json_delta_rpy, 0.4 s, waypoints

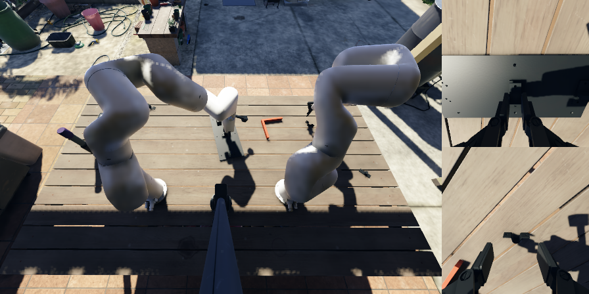R 469 -540 73, 0 0 -100, -69 -72 0, 68. L 384 -30 55, 0 1 -100, -98 -21 0, 19. Camera -97 0 788, 46 0 -89, 0 -100 0

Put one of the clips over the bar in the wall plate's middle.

{"right": {"position": {"x": -0.1, "y": -0.1, "z": 0.2}}, "left": {"position": {"x": 0.0, "y": 0.5, "z": -9.0}, "rotation": {"roll": -0.1, "pitch": 0.1, "yaw": 0.1}, "grip": 0.00}}
